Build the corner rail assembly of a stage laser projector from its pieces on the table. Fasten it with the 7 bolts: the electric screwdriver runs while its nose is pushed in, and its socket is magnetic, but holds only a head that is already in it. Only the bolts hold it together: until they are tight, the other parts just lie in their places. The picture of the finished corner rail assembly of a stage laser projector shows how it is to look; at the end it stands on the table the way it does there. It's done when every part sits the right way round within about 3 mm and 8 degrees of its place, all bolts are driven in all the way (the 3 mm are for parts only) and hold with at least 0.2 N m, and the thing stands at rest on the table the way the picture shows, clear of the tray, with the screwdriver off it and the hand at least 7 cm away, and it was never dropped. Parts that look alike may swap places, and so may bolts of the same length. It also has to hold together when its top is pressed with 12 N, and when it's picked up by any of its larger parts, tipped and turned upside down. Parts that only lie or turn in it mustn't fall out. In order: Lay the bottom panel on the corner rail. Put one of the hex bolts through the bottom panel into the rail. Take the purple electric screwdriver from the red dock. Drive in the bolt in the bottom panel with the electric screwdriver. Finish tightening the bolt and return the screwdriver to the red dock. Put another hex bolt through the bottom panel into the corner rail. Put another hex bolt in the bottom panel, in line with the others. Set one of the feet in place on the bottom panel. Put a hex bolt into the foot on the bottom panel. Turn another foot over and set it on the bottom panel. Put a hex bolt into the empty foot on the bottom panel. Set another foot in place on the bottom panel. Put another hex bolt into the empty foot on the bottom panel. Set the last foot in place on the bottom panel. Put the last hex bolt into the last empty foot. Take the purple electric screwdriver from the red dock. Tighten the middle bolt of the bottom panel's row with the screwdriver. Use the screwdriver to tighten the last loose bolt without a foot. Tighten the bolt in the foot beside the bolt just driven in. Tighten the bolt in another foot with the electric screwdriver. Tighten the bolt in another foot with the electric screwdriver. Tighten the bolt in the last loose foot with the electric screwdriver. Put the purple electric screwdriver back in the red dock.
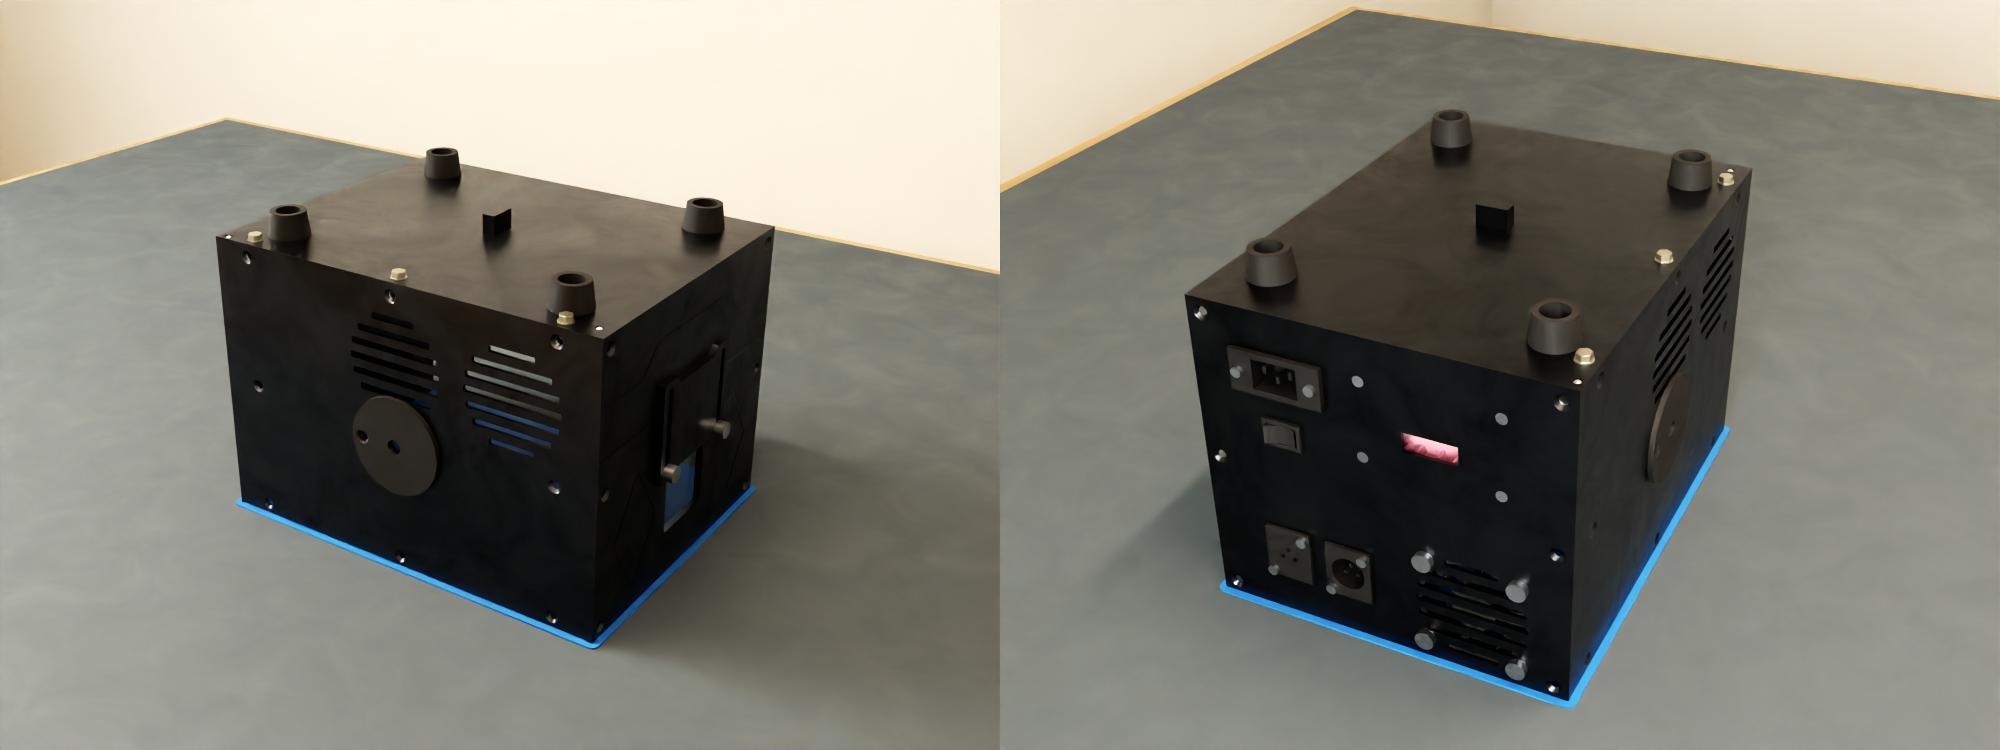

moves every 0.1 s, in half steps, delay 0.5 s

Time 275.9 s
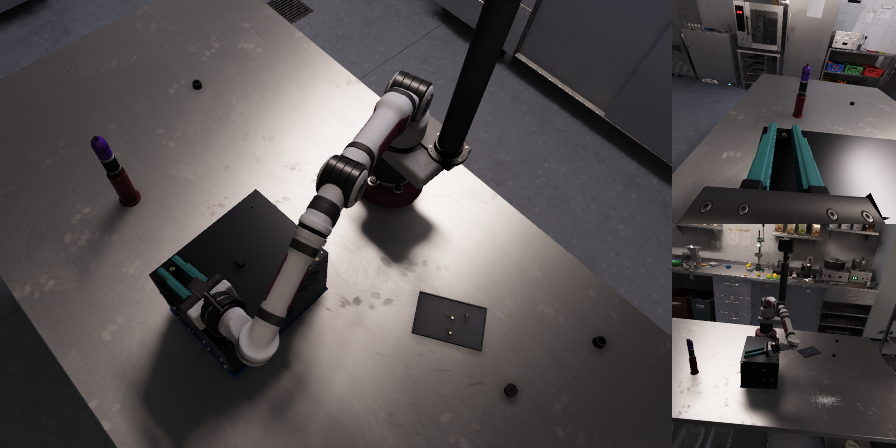C561 R436720348429533563566499575021

R497500503
hold
R496500501
R496500499
R497502497
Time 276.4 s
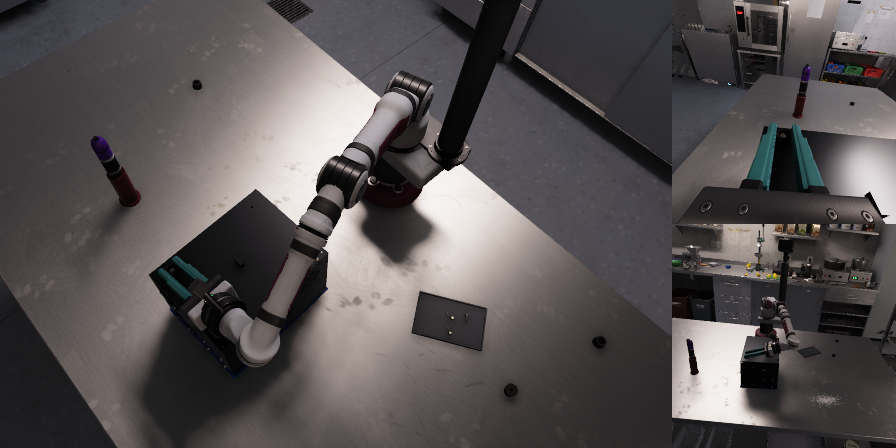C561 R436720348429532563566499575021

R499502496
R501500496
R503500497
R504500499
R504500501
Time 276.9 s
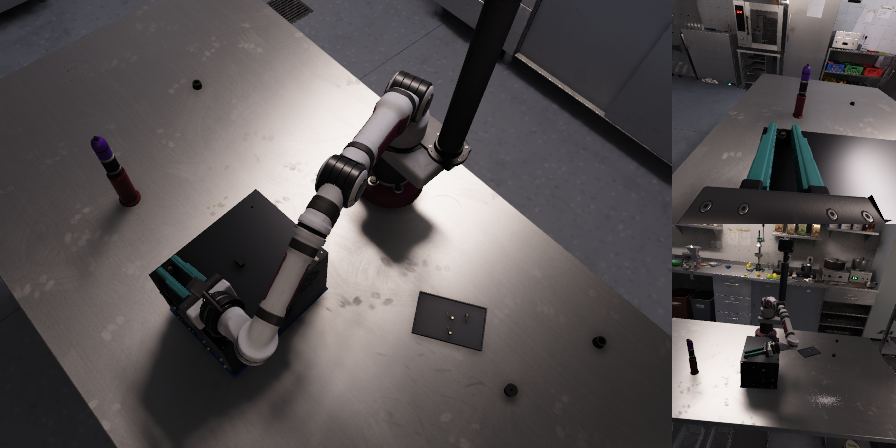C561 R435720348429533563566499575021

R501500502
R497500503
hold
hold
R500502500
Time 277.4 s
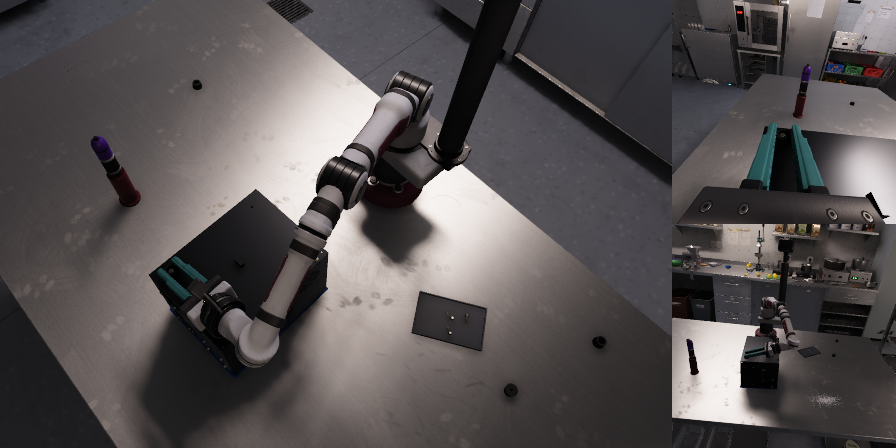C561 R436720348429532563566499575021

hold
hold
hold
hold
hold
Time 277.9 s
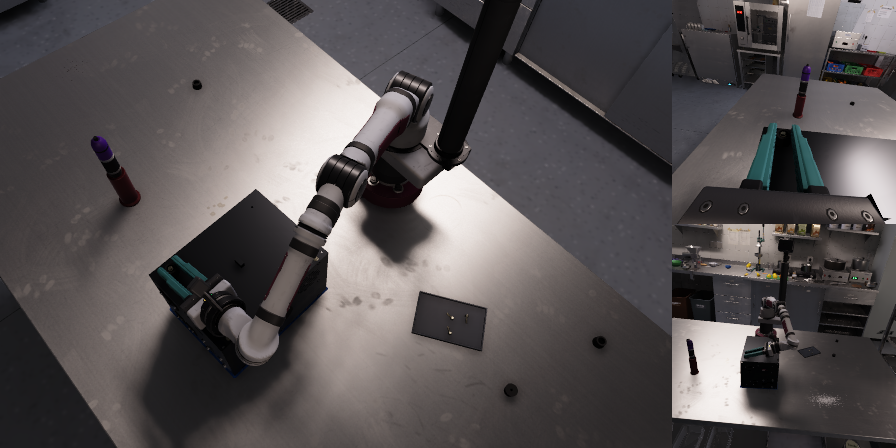C561 R435720348429533563566499575021

hold
hold
hold
hold
hold
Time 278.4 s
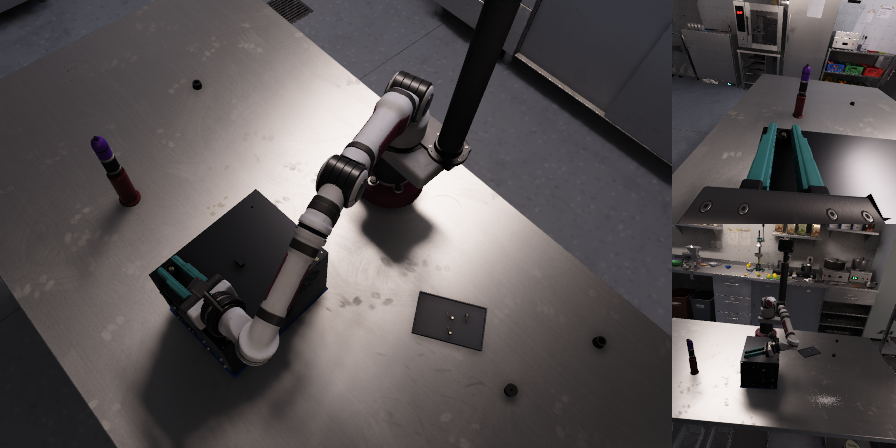C561 R435720348429532563566499575021

hold
hold
hold
hold
hold
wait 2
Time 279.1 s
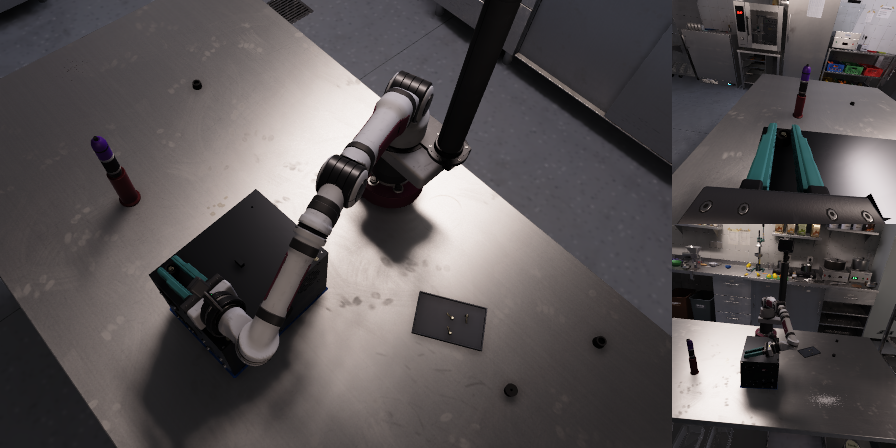C561 R435720348429532563566499575021

hold
hold
hold
hold
hold
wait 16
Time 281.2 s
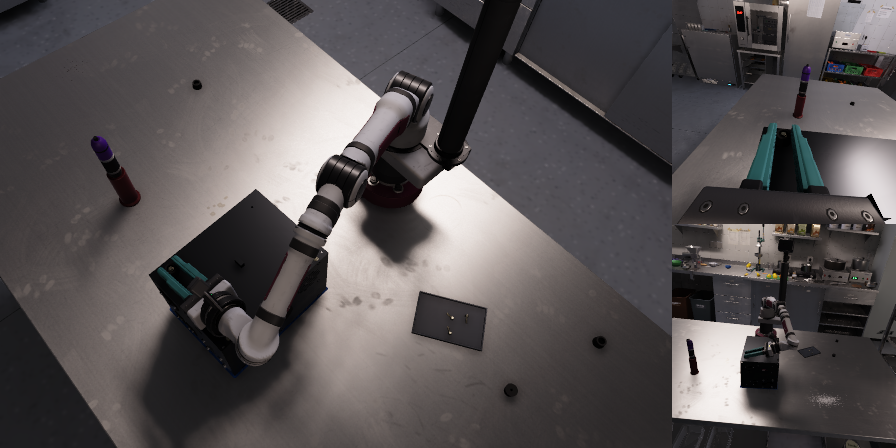C561 R435720348429532563566499575021

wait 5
R500502500498500500515
R500502500498500500510
R500502500500500498500
hold
R503494497
R506482491
R511470488
R512468491
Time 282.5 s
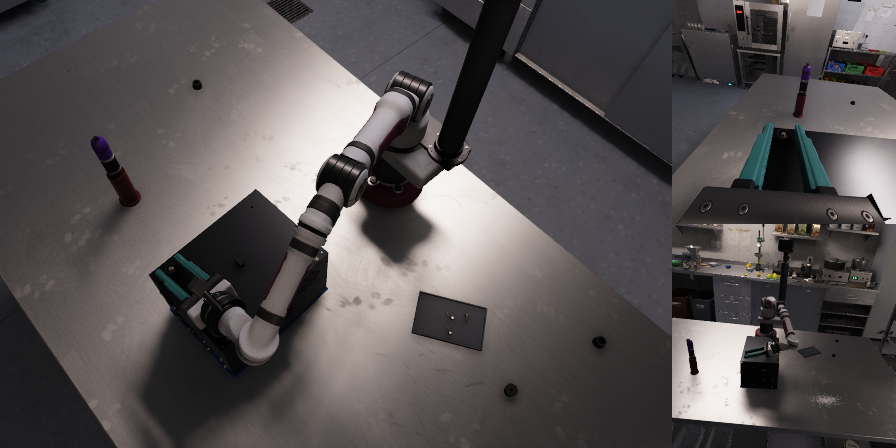C561 R435720348429533562566499575031

R510472492
hold
hold
hold
R500500500
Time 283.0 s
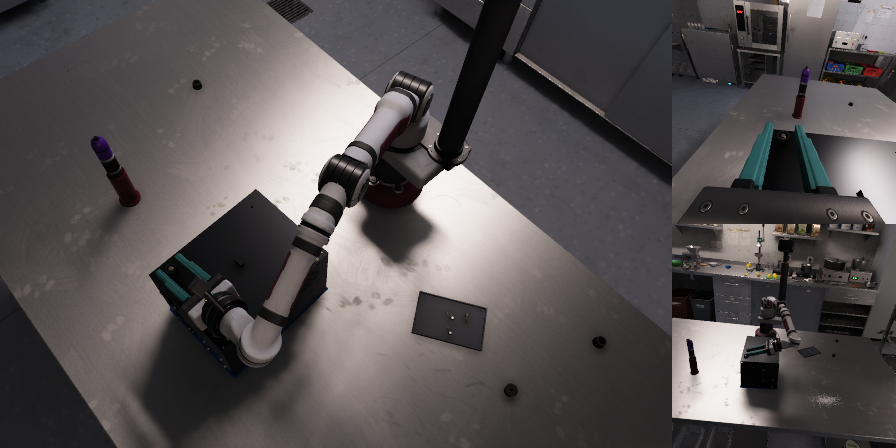C561 R437715346429533562566499575031

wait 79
R504496499500500500511
R514488495
R530480487
R559478477
R585484471
R598498470
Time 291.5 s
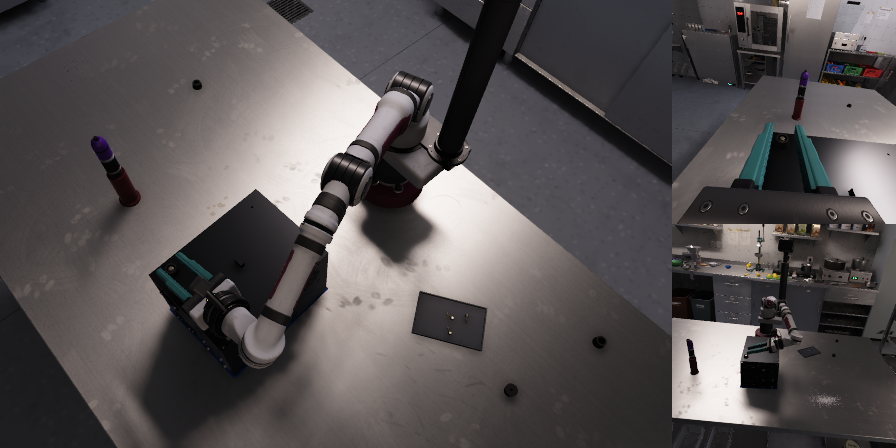C561 R438713346429533563566499575031

R600510470
R599516474
R598516476
R598520476496500499500
R601526474490500500500
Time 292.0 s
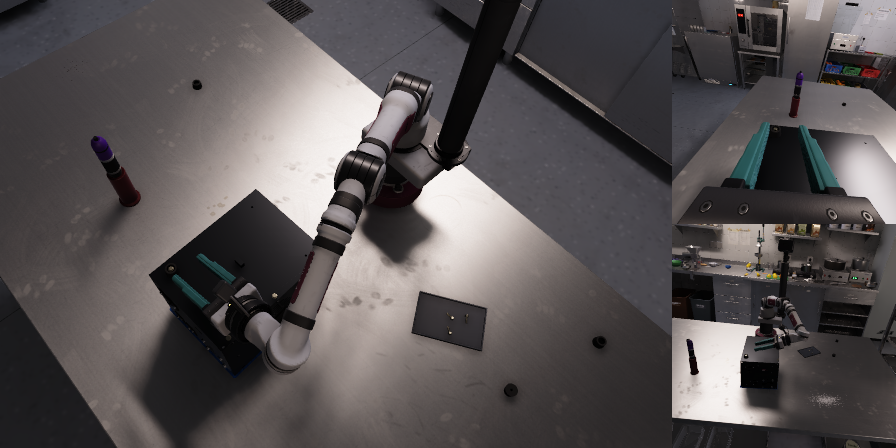C561 R450709341429533562566499575042

R602530477480500497500
R602530479472500496500
R600526478465500494500
R597524480459500492500
R591524478455502491500
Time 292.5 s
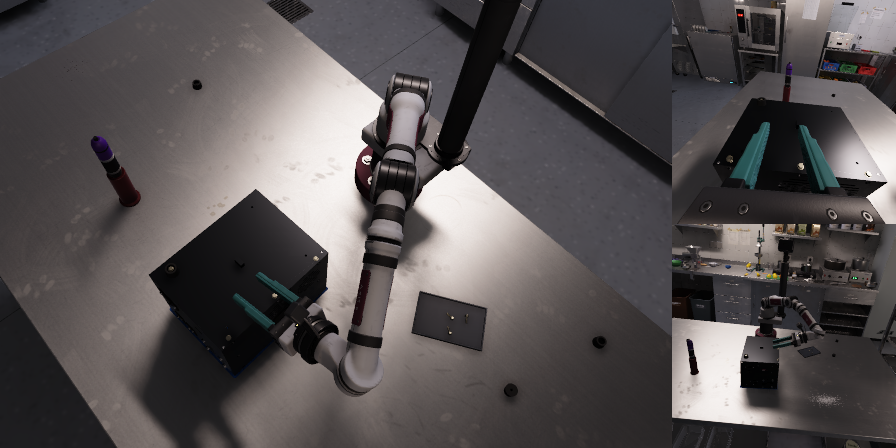C561 R475713334428534561565500576042

R586526477453504491500
R584528477451506489500
R583528479450508486500
R585528479448512484500
R588528478448518484500
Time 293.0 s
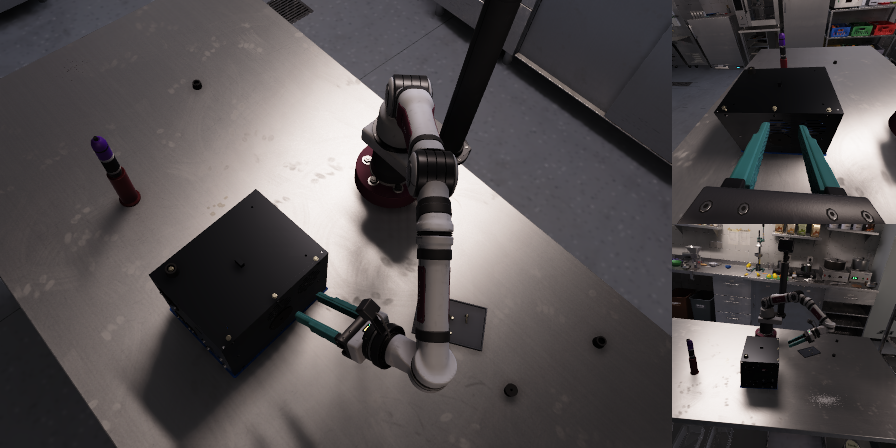C561 R501720329429550549564518575042

R590528474448522484500
R593528473450524484500
R592530475453528483500
R592534476456532486500
R592536476458534488500
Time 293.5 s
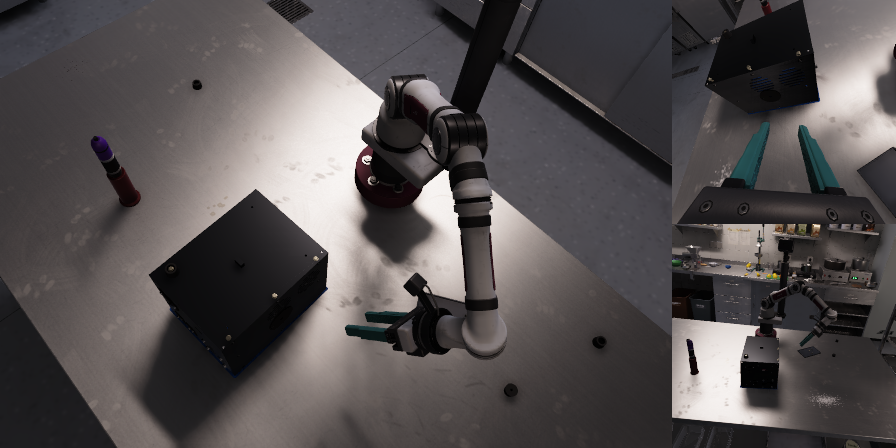C561 R523727324436572526570541558042

R590538476460534488500
R586538477461536491500
R583536479461536493500
R583536479463536493500
R583534479463534493500
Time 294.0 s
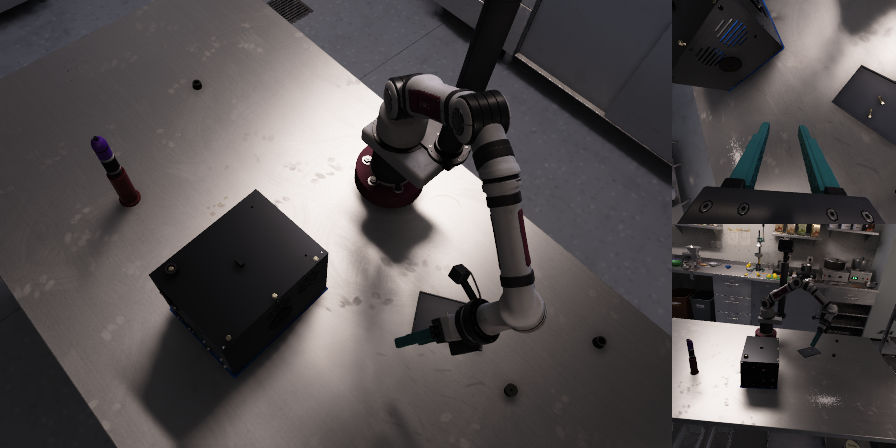C561 R546735317449586505584549521042

R583530479461534493500
R585528479459534490500
R585532481460532488500
R580538482460530488500
R576538483462528487500
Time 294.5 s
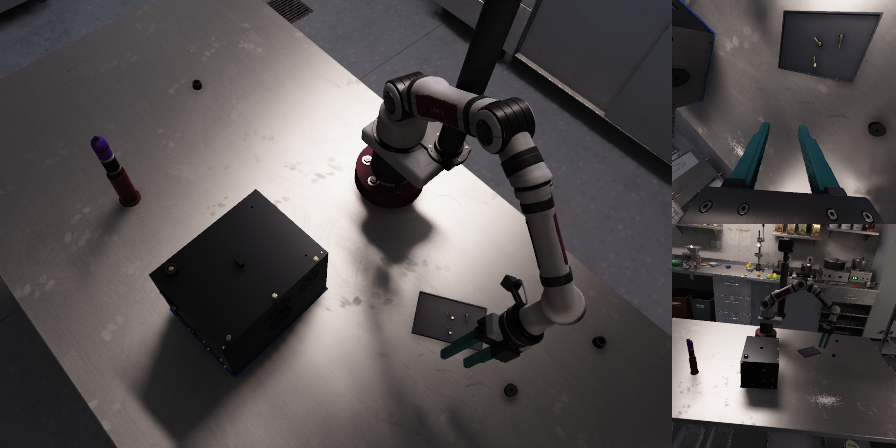C561 R568744311453588490587544477042

R567536485464526485500
R549530491473518485500
R530524497482512490500
R515514499
hold
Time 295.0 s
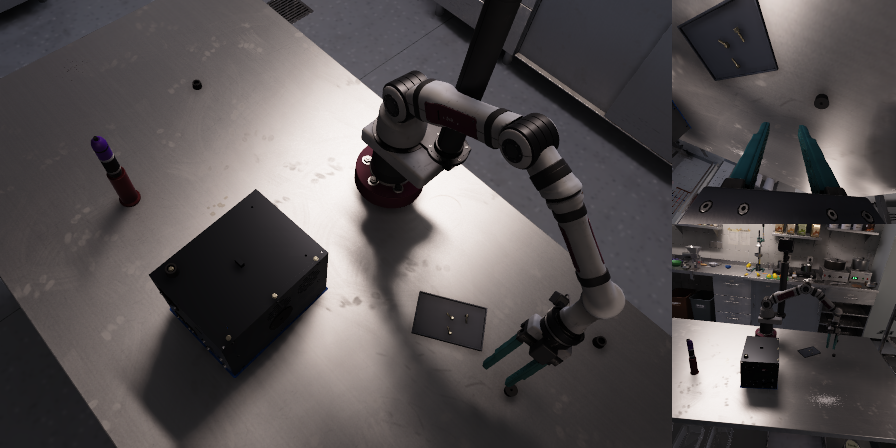C561 R592754306453584472575521438042

hold
hold
hold
hold
hold
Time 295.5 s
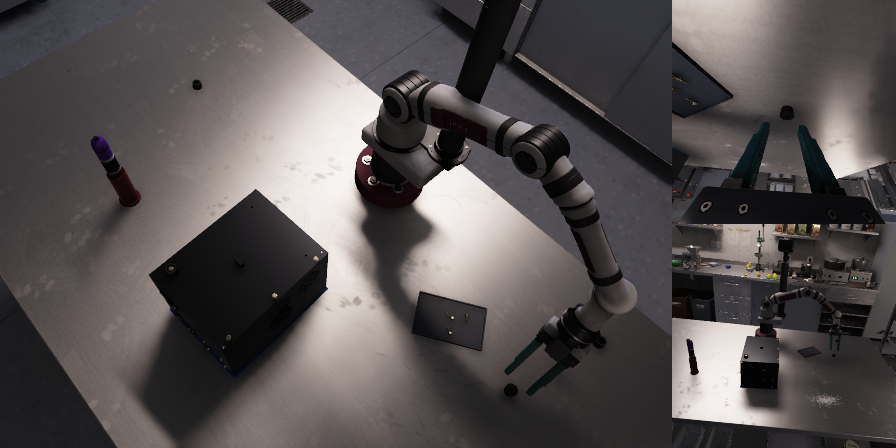C561 R601759304456582463568504427042

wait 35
R499508498
R497522493
R496530491
R496534493
R496530493
R495524495
R495516497
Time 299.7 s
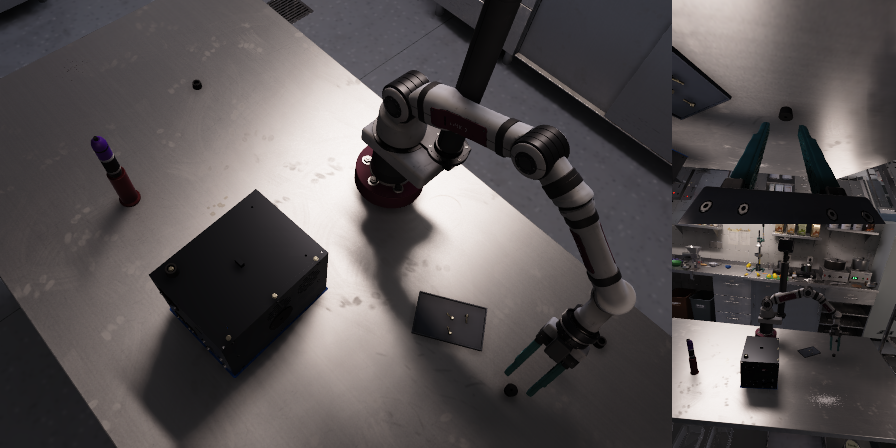C561 R601761303456582463568503427042

R499508498
hold
R500500500
hold
hold
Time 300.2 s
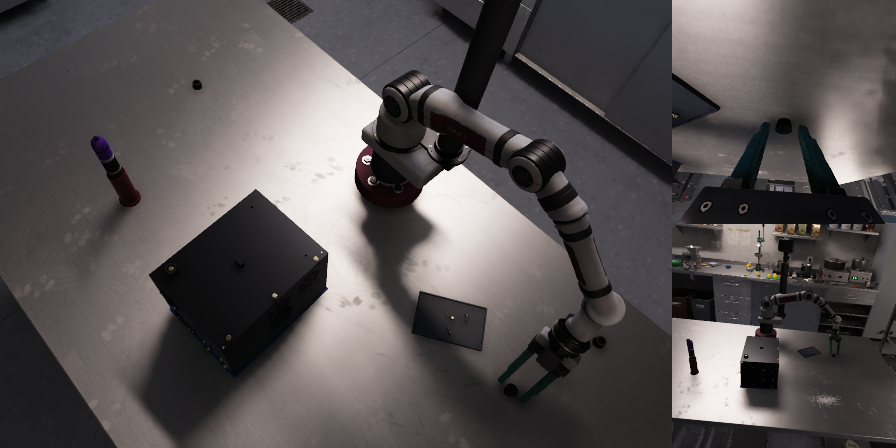C561 R599768302456582463568503427042

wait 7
R500500500498500500460
R500500500498500500460
R500500500500500500460
R500500500500500500470
hold
hold
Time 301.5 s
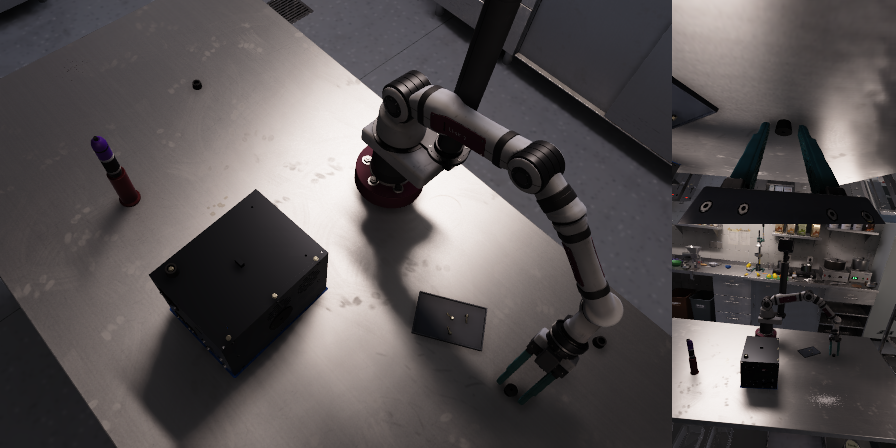C561 R599768302457582463568503427042

hold
hold
hold
hold
hold
hold
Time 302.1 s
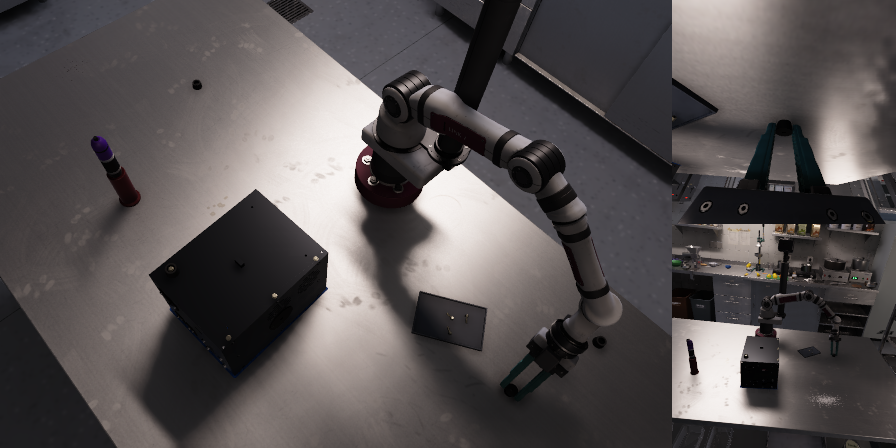C561 R599768302457582463568503427024

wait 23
R498496501503502495500
R490490506508506483500
R481486510515510473500
R476488513521514462500
R474488514523516454500
R472488516524518452500
R470490513524518452500
R472492514523516454500
R472494516524516452500
R471494518525518448500
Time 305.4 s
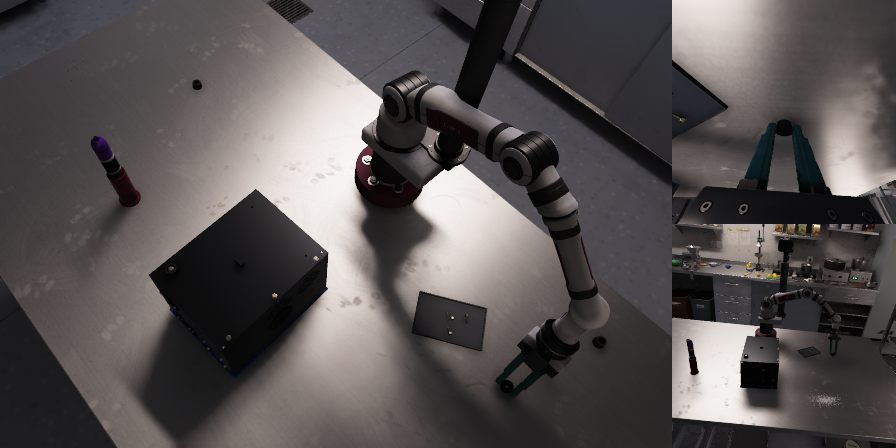C561 R595766304474593476562497422024

R469496517527520445500
R467498517528520443500
R465498518528522441500
R464500520528522441500
R467504519525518446500
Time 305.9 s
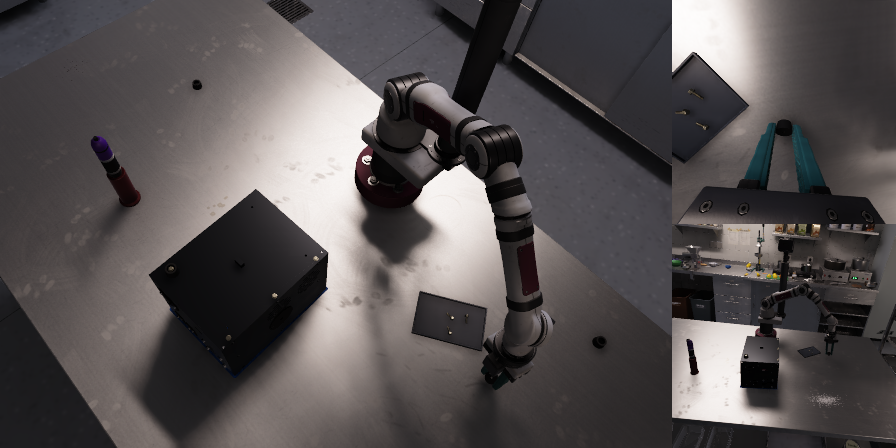C561 R588763308513599497546491412024

R476510513518512459500
R488516507512508474500
R495522503
R498522501
R500514500
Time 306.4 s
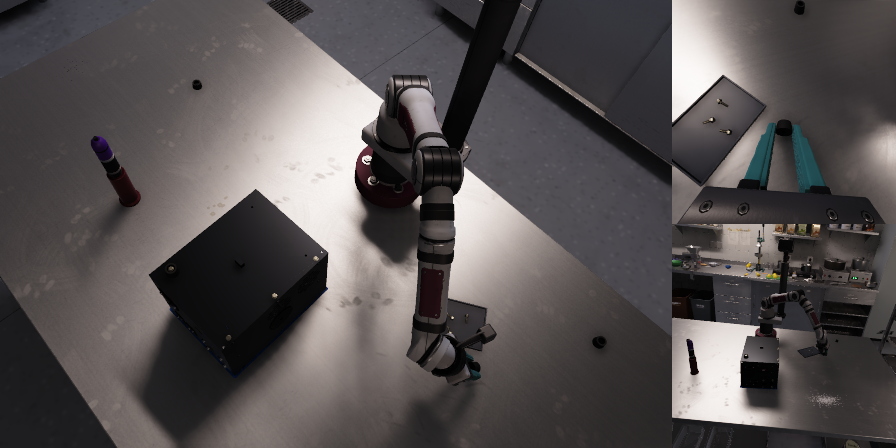C561 R580763312557582512527496404024

hold
hold
hold
hold
R500500500500500500514
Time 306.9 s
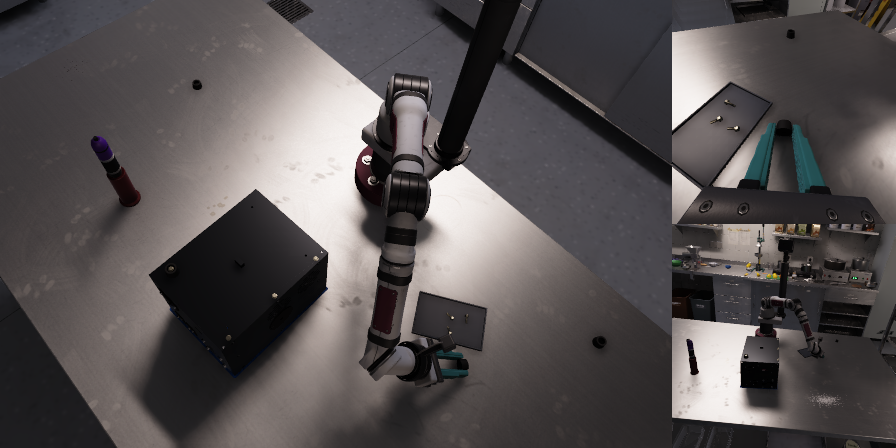C561 R576767314573567515520500402024

R500500500500500500506
hold
hold
R500500500500500502500
R500500500499500514500
R500500500496500526500
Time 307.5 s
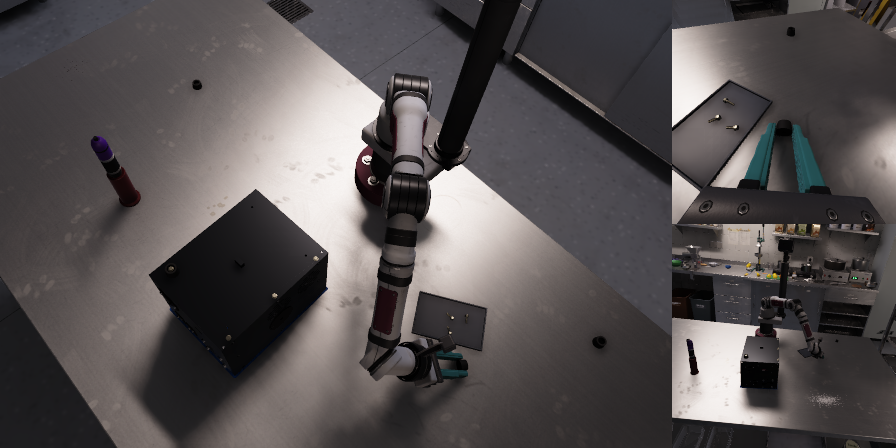C561 R576767314573567515520500402031

R500500500494500534500
R500500502493500537500
R502498500495500538500
R502498500495500538500
R500500500493500539500
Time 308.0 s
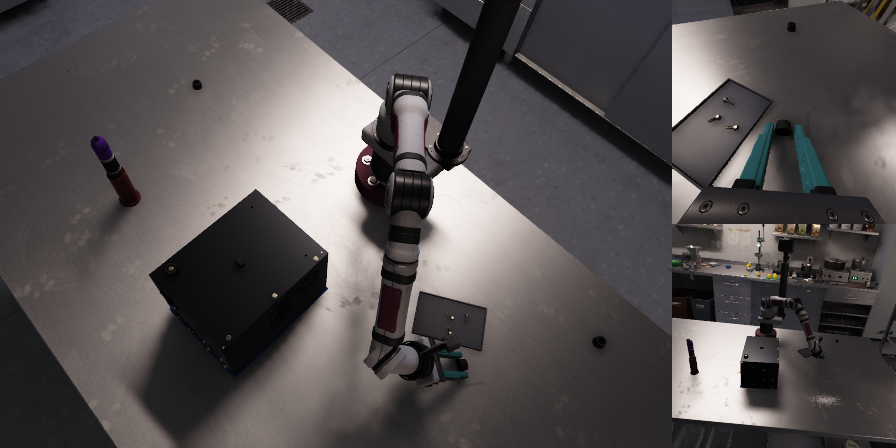C561 R576767314566573514520501402030

R500500500493500539500
R500498500495500540500
R500498502495500538500
R501500502495500538500
R502502500495500538500
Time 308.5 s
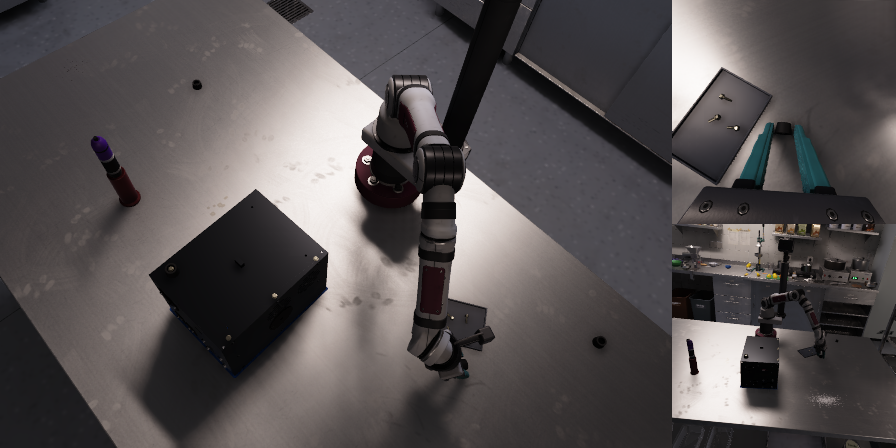C561 R577767314542590510519502402030

R500502500495500540500
R500500500493500539500
R500500500493500539500
R500500500493500539500
R500500500493500539500
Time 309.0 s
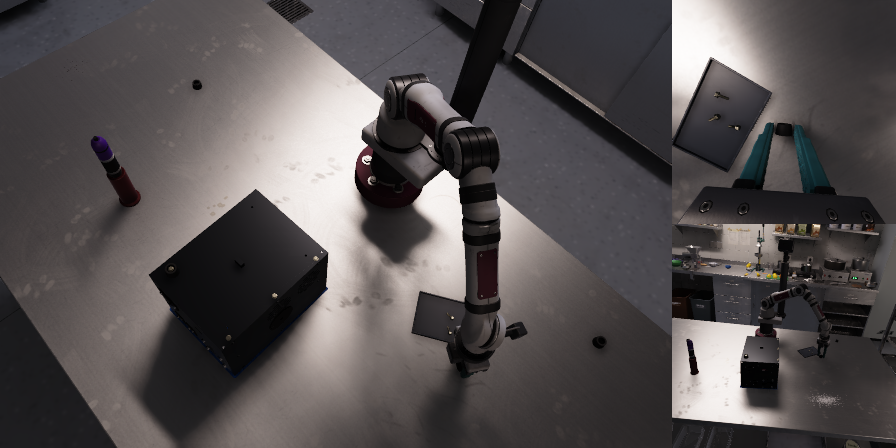C561 R577768314505600504519503402030

R500502502495500538500
R500504502495500538500
R500504500493500539500
R500504500493500539500
R500502502493500537500
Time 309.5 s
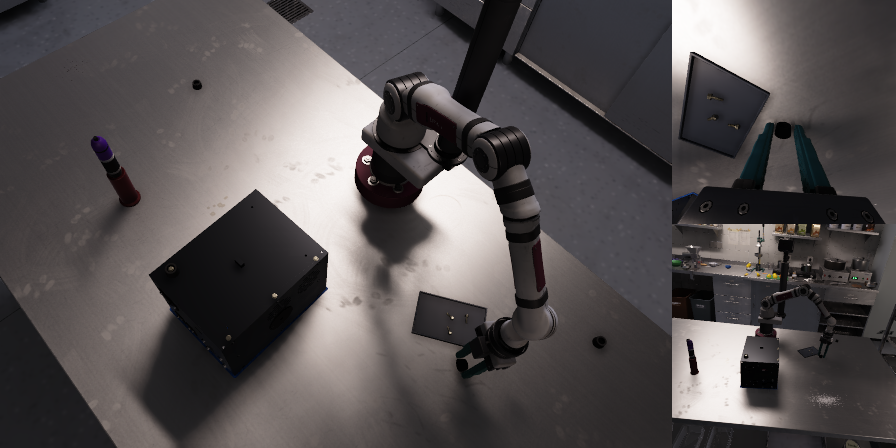C561 R576768314473596498518502402030

R498502501494500534500
R498502500496500528500
R500500500498500516500
R500500500
hold
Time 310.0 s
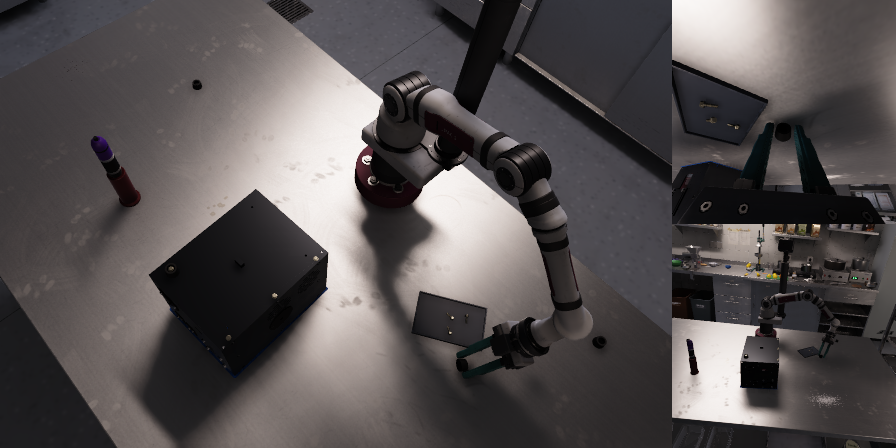C561 R576769314442581493517503401030

hold
hold
hold
hold
hold
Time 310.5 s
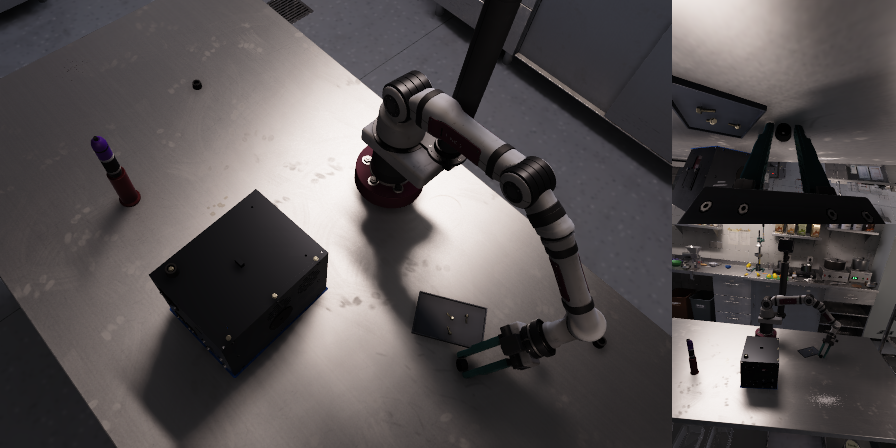C561 R576769314430571491516503401030

hold
hold
hold
R500500500500500500471
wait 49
R496490501499500498500
R491474502497502493500
R477456503495506486500
R456442504494510480500
R437440506492514473500
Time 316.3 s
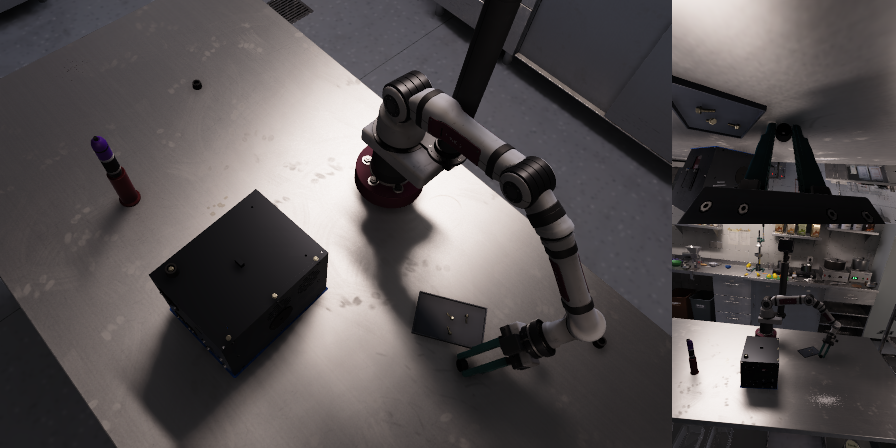C561 R576769314430571491516503401024

R428444508491516469500
R422446508489516467500
R419448505488516464500
R417448505488518464500
R417450505486518462500
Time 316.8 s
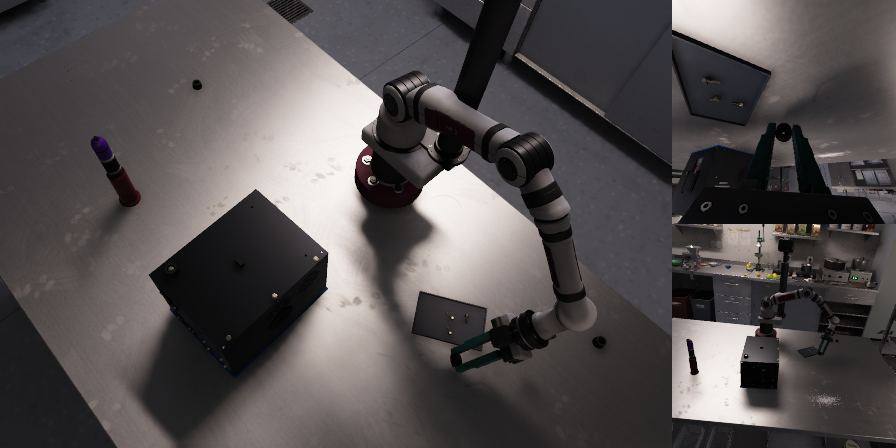C561 R570759314439579490512497401024

R417450505486518462500
R417450503486518462500
R419454502486518462500
R424460501486518462500
R428464501488518464500
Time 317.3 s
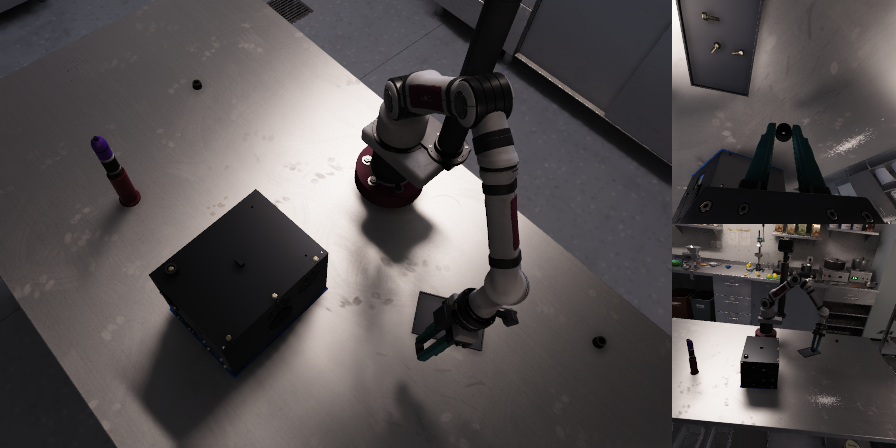C561 R549745316466593488495485401023

R429468506487516466500
R422466506488516464500
R413466502486516462500
R407464501485518459500
R408462505485518459500
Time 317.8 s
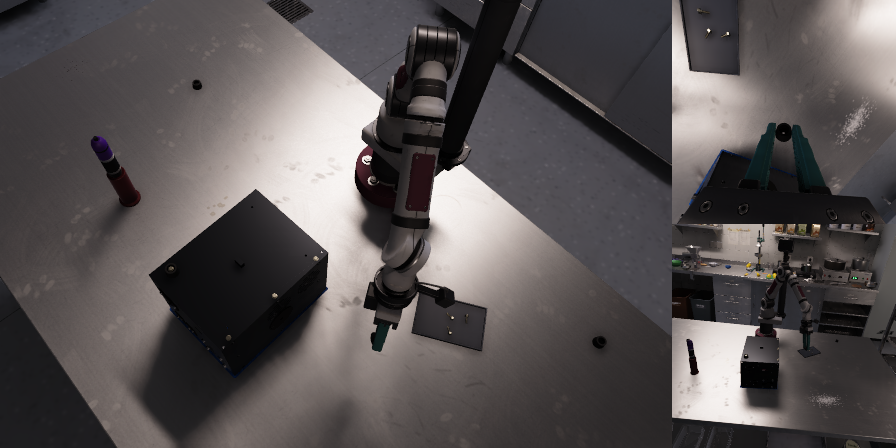C561 R528734316498598479473479406023

R406464507486518462500
R402472508486518462500
R399478509486516462500
R399480509486516464500
R403484510487516466500
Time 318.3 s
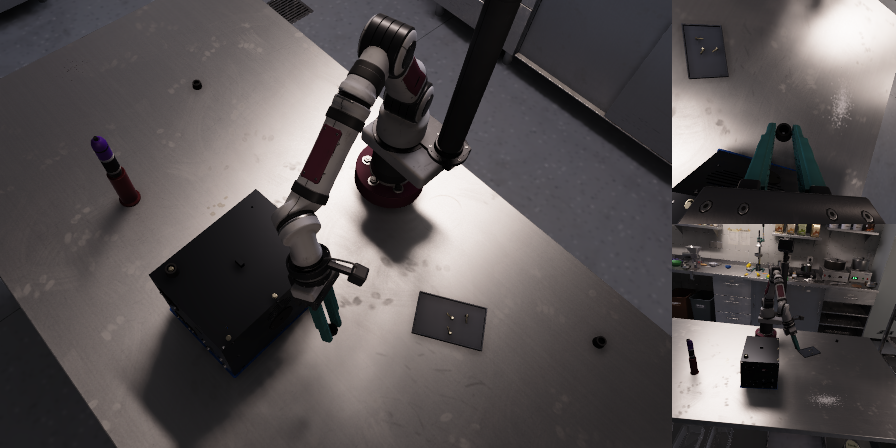C561 R504723318531588464450483415023

R409492511489514469500
R430502510491512475500
R455512506494510482500
R477514501496506489500
R492510500
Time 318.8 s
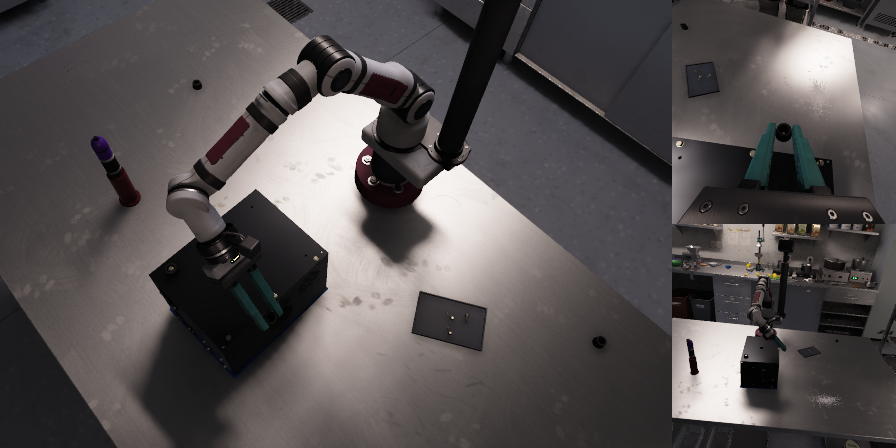C561 R480716320550571450435493424023

hold
hold
hold
hold
hold
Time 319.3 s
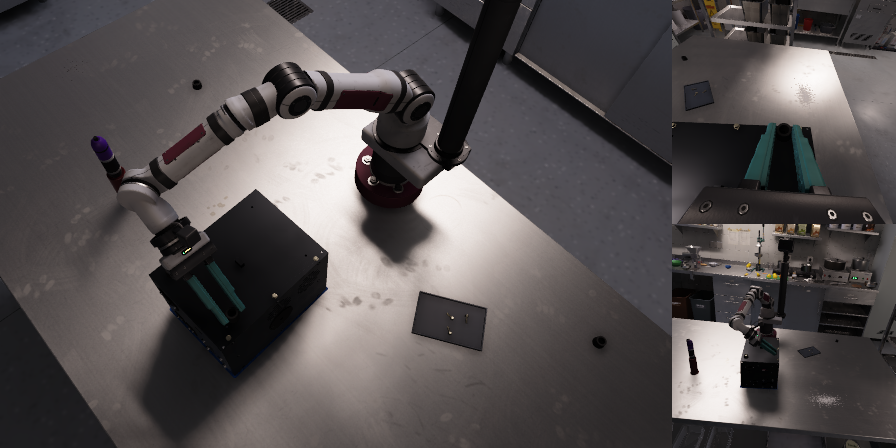C561 R466717321557558442429500430023

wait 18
R497500497
R489504487
R484512482
R487520485
R492522490
R497520495
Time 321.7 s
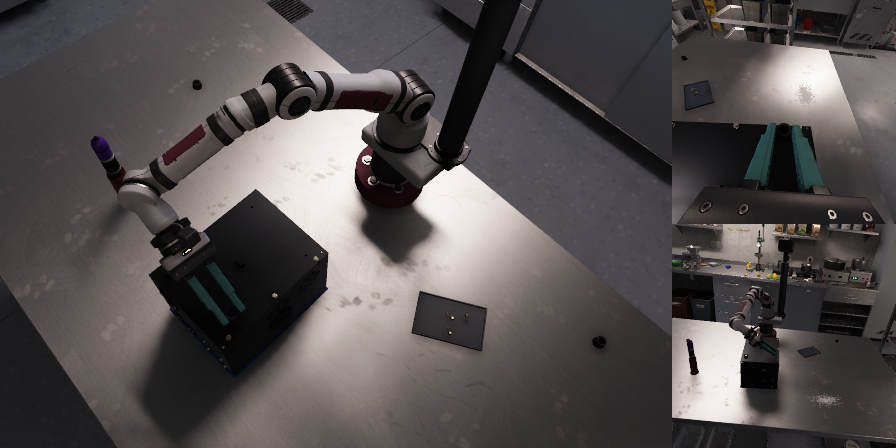C561 R466718321557559442429500430023

R499512498
R500506500
hold
hold
hold
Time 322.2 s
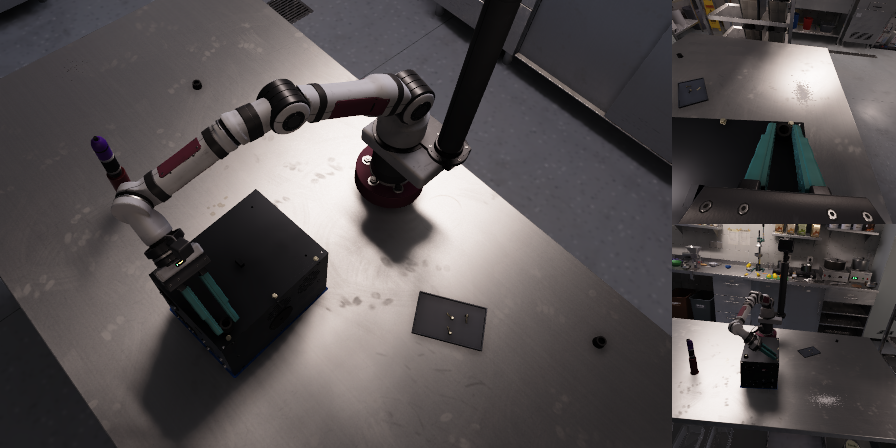C561 R464722318557559442429500430023

hold
R500502502500500500514
R500502502500500500508
hold
hold
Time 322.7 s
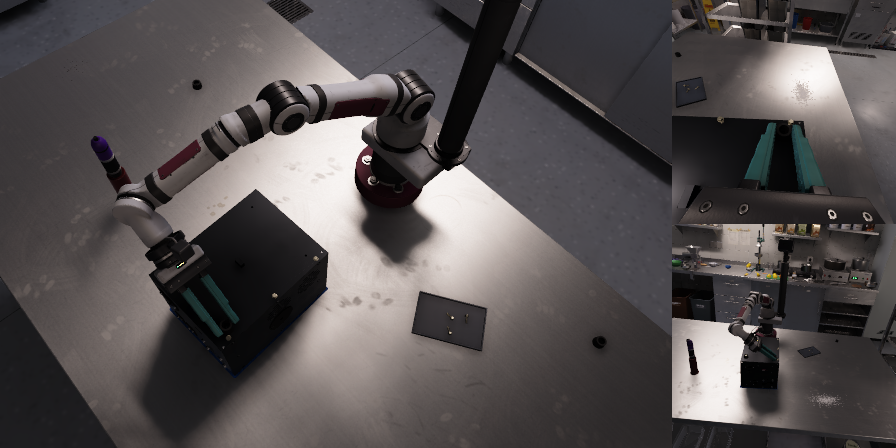C561 R464722318557558442429500430023

R500494500
R500482500
R500470500
R502468499
R502474499
R502486499
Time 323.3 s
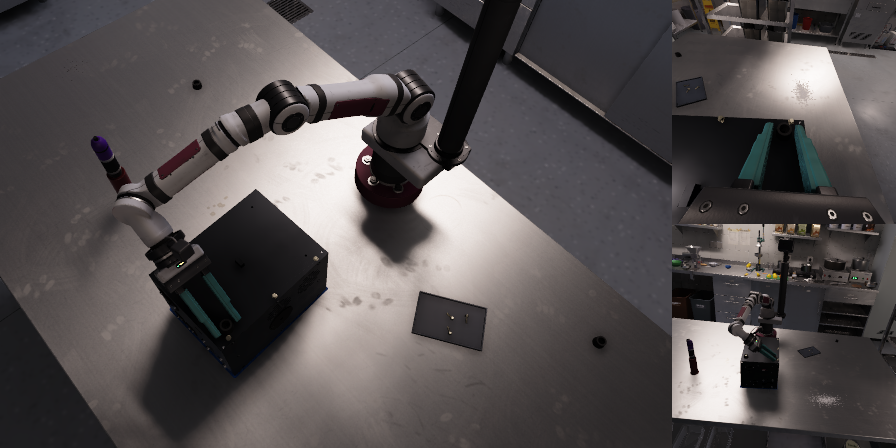C561 R463723318557558442429500430031

hold
hold
hold
hold
hold
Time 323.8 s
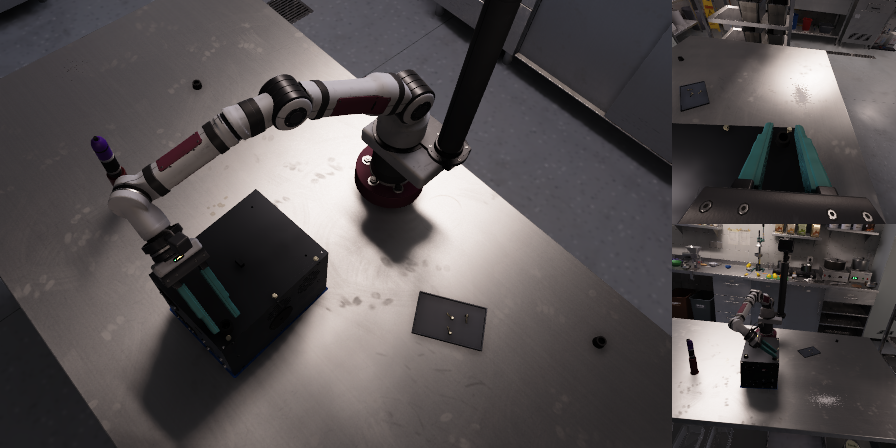C561 R464716318557559442429500430031

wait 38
R504496499502500500491
R520490501503500503500
R541488499507500506500
R569496502510500509500
R590506503514500511500
R599514509515500514500
R598520511517500514500
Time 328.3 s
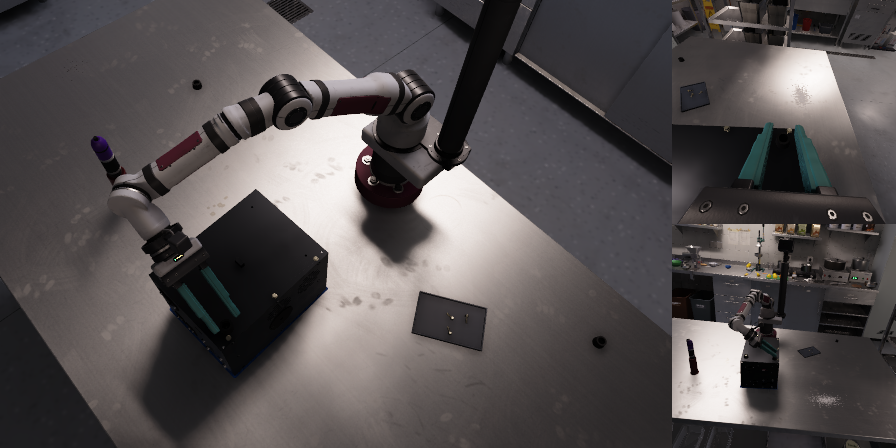C561 R464716318557559442429501430026

R600524511520500513500
R602526510520500513500
R601528509521500515500
R598530511521500515500
R598534513521500515500
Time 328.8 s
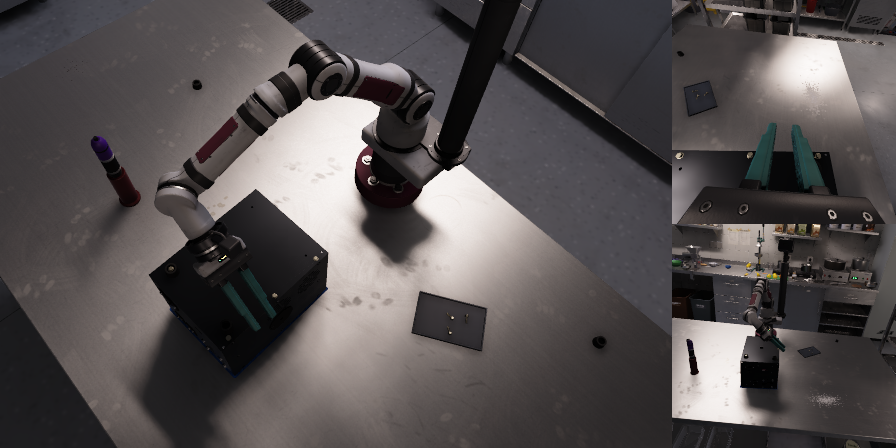C561 R482716319551568447428500431022

R601538516521500517500
R602542520523500518500
R600542521523500518500
R593542522523500516500
R588542521523500516500
